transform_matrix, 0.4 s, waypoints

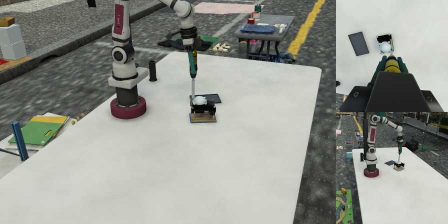R 331 17 1010, 14 3 -99, 17 -99 0, 31. Camera 815 -1242 1535, -39 79 -47, 91 42 -4
matrix: 0.975 0.170 0.141 0.331 0.168 -0.985 0.026 0.017 0.144 -0.001 -0.990 1.010; gripper: 0.031

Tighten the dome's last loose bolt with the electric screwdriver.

matrix: 0.975 0.171 0.140 0.320 0.168 -0.985 0.029 0.060 0.143 -0.005 -0.990 1.016; gripper: 0.000
